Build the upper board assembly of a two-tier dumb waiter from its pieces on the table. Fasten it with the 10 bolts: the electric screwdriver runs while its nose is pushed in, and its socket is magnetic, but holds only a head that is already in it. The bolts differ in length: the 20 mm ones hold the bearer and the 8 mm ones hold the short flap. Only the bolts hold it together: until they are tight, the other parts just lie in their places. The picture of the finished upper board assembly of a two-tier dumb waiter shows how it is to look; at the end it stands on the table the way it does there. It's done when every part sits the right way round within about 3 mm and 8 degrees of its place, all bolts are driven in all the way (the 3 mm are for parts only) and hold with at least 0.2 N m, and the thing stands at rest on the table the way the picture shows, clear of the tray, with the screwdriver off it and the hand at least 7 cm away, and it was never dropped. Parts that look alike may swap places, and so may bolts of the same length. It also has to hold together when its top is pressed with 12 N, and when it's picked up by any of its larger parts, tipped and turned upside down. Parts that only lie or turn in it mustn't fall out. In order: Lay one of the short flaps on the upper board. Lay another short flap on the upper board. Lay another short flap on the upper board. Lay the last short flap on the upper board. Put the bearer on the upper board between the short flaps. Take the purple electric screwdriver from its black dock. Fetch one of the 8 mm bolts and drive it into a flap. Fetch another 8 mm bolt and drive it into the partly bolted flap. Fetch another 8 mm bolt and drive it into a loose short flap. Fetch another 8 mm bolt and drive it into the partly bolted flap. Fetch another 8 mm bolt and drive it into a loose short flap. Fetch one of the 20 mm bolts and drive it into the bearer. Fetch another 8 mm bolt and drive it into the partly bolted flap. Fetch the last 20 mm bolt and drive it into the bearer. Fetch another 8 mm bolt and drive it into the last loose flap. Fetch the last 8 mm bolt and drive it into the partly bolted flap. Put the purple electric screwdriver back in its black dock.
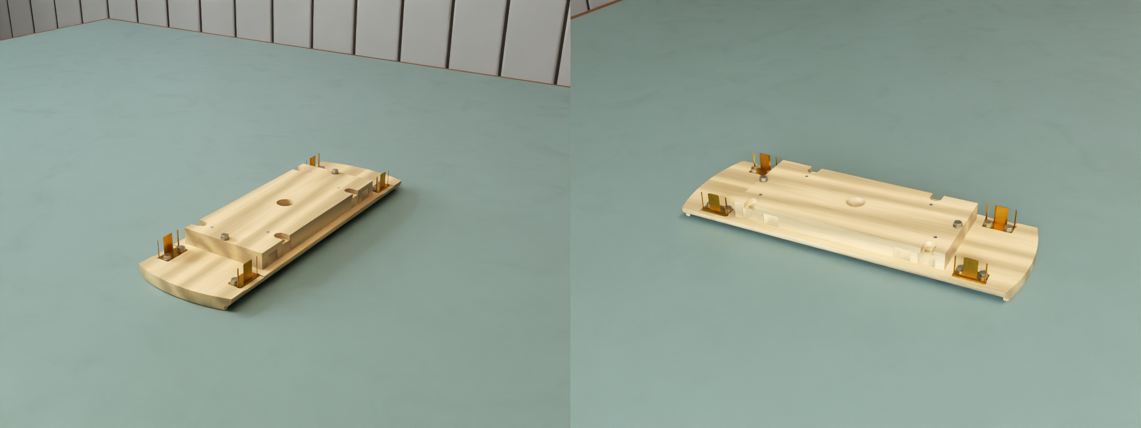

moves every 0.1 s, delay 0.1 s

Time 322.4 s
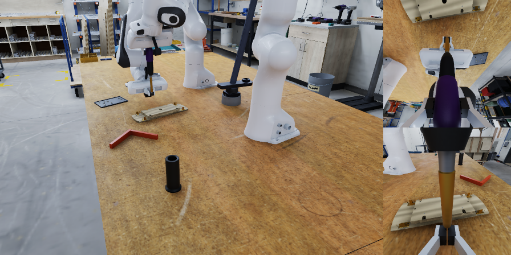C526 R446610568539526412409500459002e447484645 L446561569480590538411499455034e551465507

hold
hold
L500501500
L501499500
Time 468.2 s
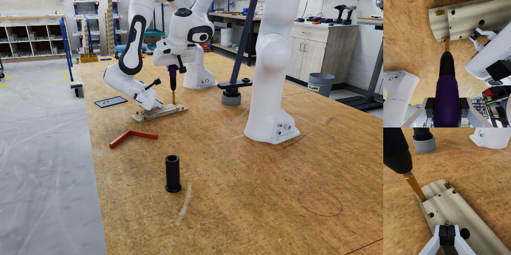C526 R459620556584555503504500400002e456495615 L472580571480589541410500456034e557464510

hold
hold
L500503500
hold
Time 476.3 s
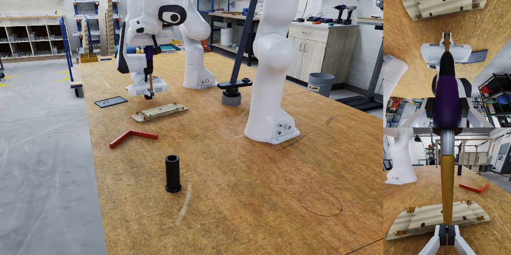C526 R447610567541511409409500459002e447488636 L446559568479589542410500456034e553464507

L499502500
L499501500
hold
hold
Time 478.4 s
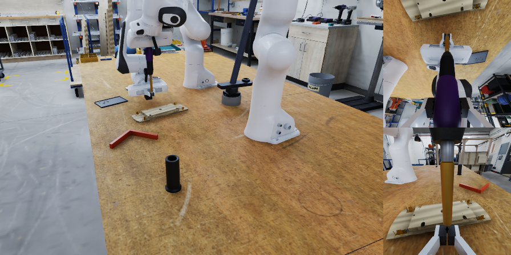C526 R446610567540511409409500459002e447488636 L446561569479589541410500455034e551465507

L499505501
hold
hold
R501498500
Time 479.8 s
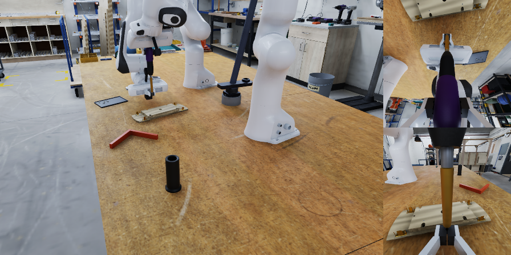C526 R447610567540511409409500459001e447488636 L446561568479588542410500456034e551465507

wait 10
R500500500500500500514
R500500500500500500513
hold
L500499500
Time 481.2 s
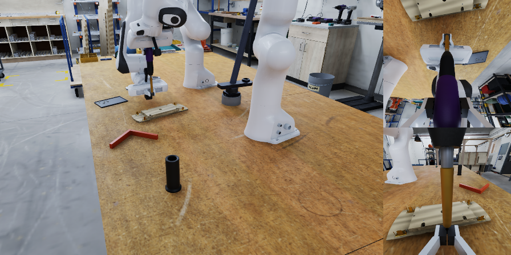C526 R447610567540511409409500459014e447488636 L446561568479589542410500456034e551465507

hold
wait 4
R499501502
R497501505 L499498500
R495502509 L499497499
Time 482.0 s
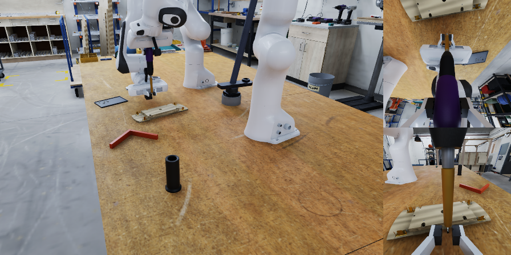C526 R446610567541511409409500459014e447488636 L446561568479588542410500456034e551465507

R493502512 L500497498
R493502516 L499499493
R493500518 L498501487
R493497515500499501500 L497505476
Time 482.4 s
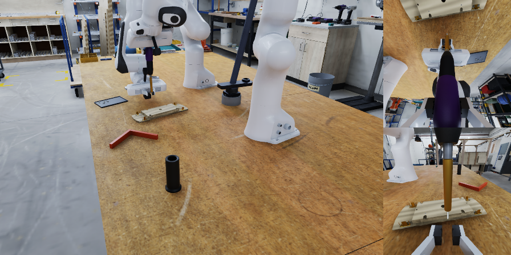C526 R444611573540511409409500459014e445488639 L445561566479589542410500456034e552464507

R491494511502499502503 L497508467
R485494506507499506500 L495511460
R477495502513499511500 L494511458
R466500501519497516496 L495511461
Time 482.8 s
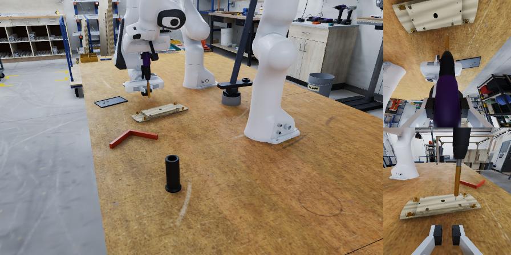C526 R438609578540520411409498458017e450483641 L443564552479588542410500456034e552464505

R457505503525496521500 L496508468
R452507502527495523500 L496506477
R451508499527494522500 L497504487
R450510500529494522500 L498502494
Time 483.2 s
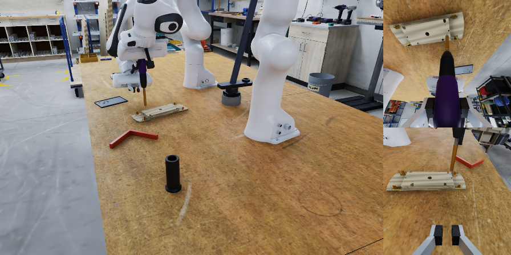C526 R420611579534560428415488449013e458478639 L441568539479588542410500456034e550464503

R449511502530493522500 L499500498
R450511502530492521500
R453511502529491520500
R456511501527491519500
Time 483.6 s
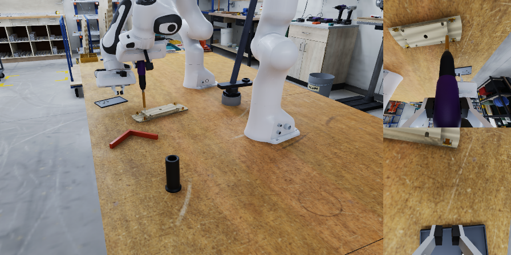C526 R398615581519591464425490434013e459482629 L441569539479589542410500456034e550464503

R459512503525492516500e505521464
R469511503519494512500
R479509503513496509500
R490508502507498505500
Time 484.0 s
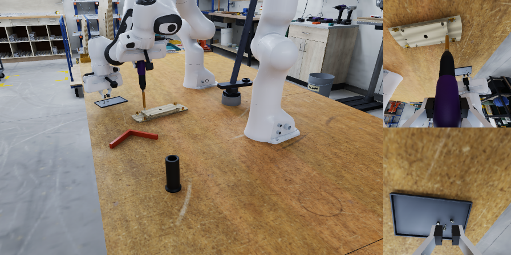C526 R383619582503600496434499425013e460490617 L441569539479589542410500456034e550464503

R498508500
hold
hold
hold
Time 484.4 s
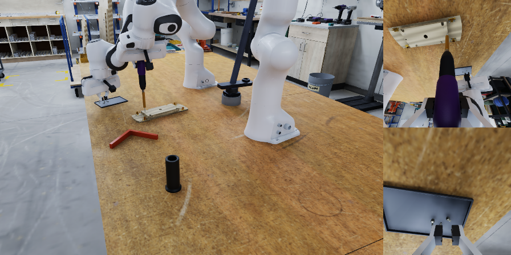C526 R382622582500600500435500424013e460492616 L441569539479589542410500456034e550464503

hold
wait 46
R500501500
R500504500 L500501500
R501507499 L500502501
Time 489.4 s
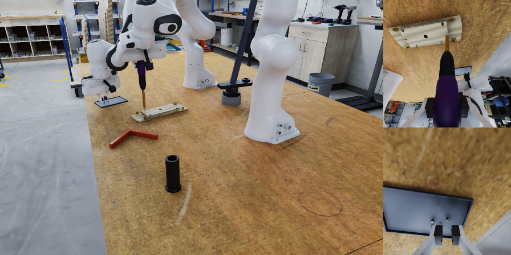C526 R382622582500600500435500424013e459492616 L441569539479589542410500456034e550465503

R501509498 L500504502
R501508498 L499503502
R501506500 L499502501
R500504499 L500500500
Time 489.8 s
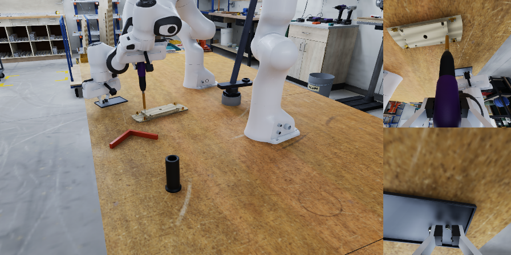C526 R382626582500600500435500424013e458494614 L440571539479589542410500456034e548465503

R500503500 L501501500
R500503500
L499500501
R500502500
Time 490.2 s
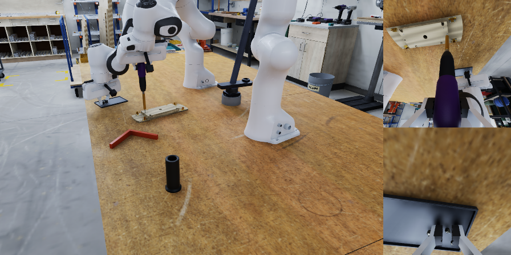C526 R382627582500600500435500424013e458495614 L441571540479589542410500455034e548465503

L499499499
L500499498
L501500498
R500500500500499500494 L502500500
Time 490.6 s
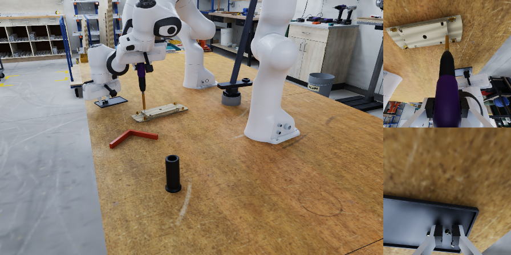C526 R382627582500600500435500424013e458495614 L440571539479588542410500456034e548465503

L502500501
R500500500500500500500 L501499502
L500500500
L499500499
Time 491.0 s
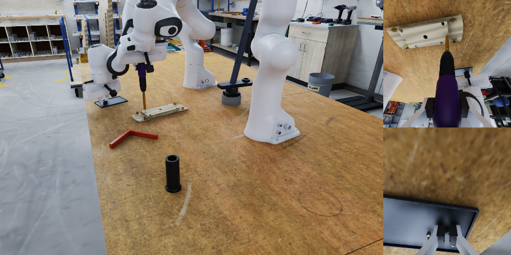C526 R382627582500600500435500424007e458495614 L441571540479589542410500456034e548465503

hold
R500499500500500500497
R499497500
R500494499
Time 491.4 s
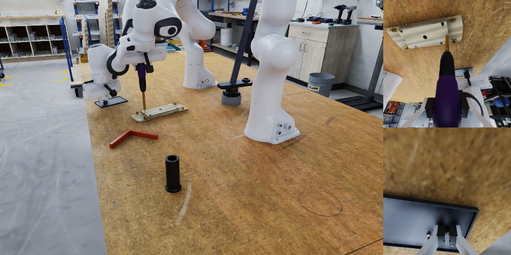C526 R382627582500600500435500424006e458495614 L441571539479589542410500456034e548465503

R501493498500500500507
R504494495
R508498492
R509501492
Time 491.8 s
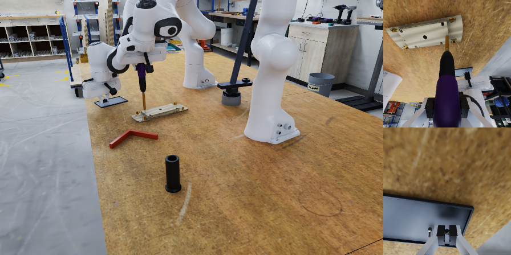C526 R384624579500600500435500424006e460493614 L441571539479589542410500456034e548465503

R505504496
R502505499
R501504500
R500503500
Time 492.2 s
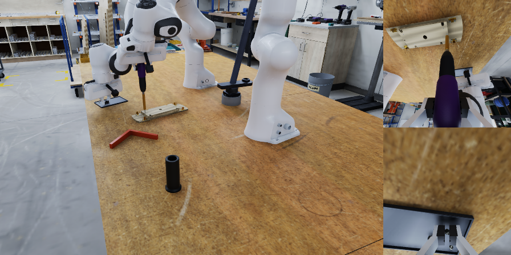C526 R385626578500600500435500424006e460494613 L441571539479589542410500456034e548465503

R500502500
R500502500
hold
hold
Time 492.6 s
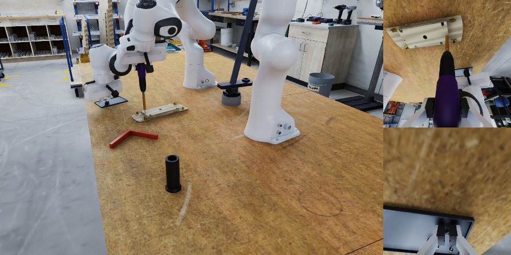C526 R385627578500600500435500424006e459495613 L441571539479589542410500456034e548465503

hold
R501500500500500500515
R501500500500500500511
hold
hold
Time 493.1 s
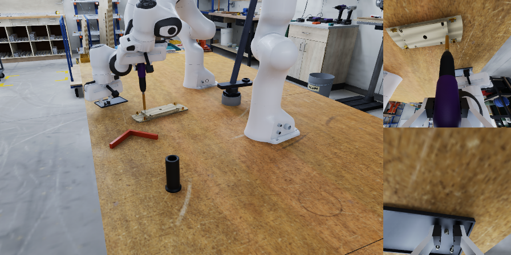C526 R385627578500600500435500424017e459494613 L441571539479589542410500456034e548465503

hold
hold
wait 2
R500499500
R500496500
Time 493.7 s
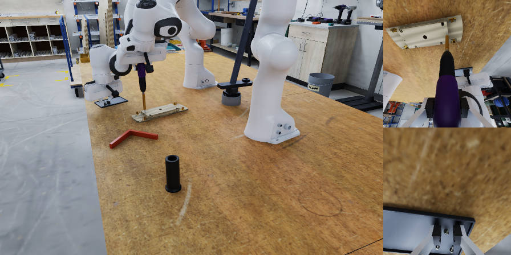C526 R385627578500600500435500424017e459494613 L441571539479589542410500456034e548465503

R499493501500497500500
R496492501500491500500
R493492502500482500491
R491493502500472500500
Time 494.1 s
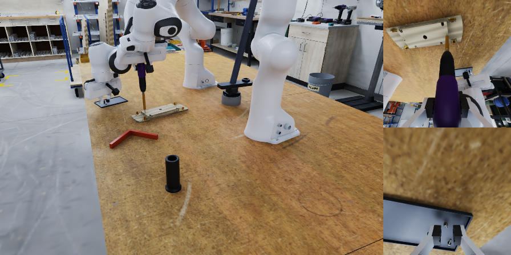C526 R384624579500600500447500415017e459493615 L441571539479589542410500456034e548465503

R492494503500470500500
R494495502500476500500
R496496500500485500500
R498498500500493500500
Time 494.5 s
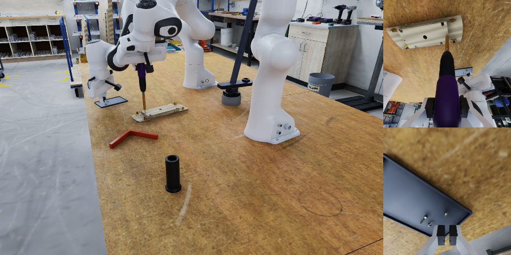C526 R381621580500600501481501402007e457492618 L441571539479589542410500456034e548465503

hold
hold
hold
hold
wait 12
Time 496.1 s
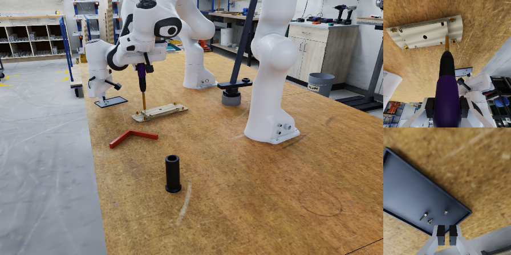C526 R381621580500600501482501402007e456492619 L441571539479589542410500456034e548465503

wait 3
R500501500500501500500
R500504501500506500500 L500501500
R501506502500510500500 L500503500
R501508502500509500500 L500504500
R501508501500507500500 L500504500
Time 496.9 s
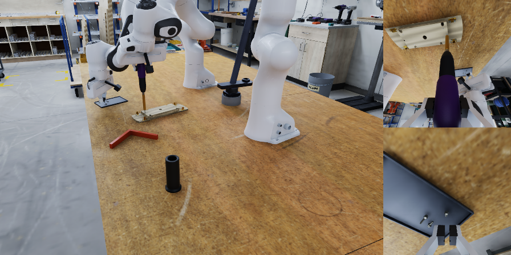C526 R381623580500600501473501404007e456493617 L441572539479589542410500455034e547465503

R501507501500504500500 L500504500
R501505500
R500503500 L500500499
R500503501 L500500499
